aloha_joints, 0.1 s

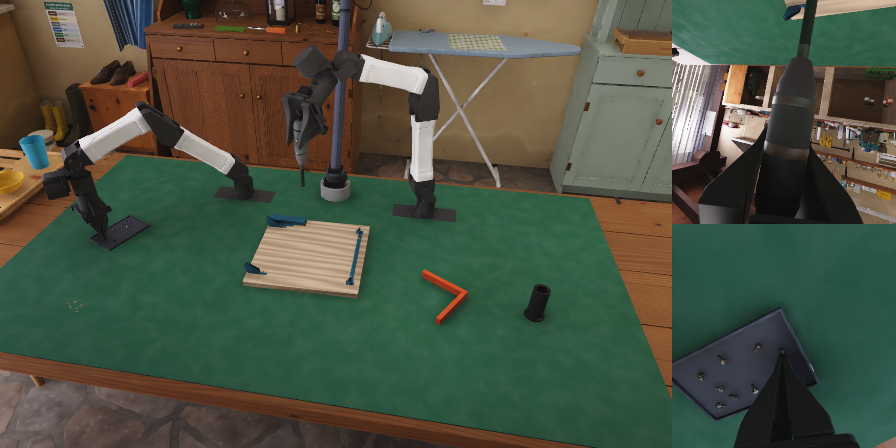R joints -50 47 63 70 90 78, 387 -619 15, 0 0 -100, 79 -62 0, 1. L joints 69 5 70 53 127 25, 290 -51 326, 79 -37 -49, 42 91 0, 35. Camera 1441 267 916, -80 -15 -58, -18 98 0
[1.203, 0.079, 1.218, 0.932, 2.223, 0.433, 0.47, -0.869, 0.821, 1.093, 1.229, 1.565, 1.364, 0.02]

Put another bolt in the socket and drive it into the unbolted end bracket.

[1.203, 0.079, 1.218, 0.932, 2.223, 0.433, 0.34, -0.869, 0.821, 1.056, 1.271, 1.565, 1.364, 0.00]
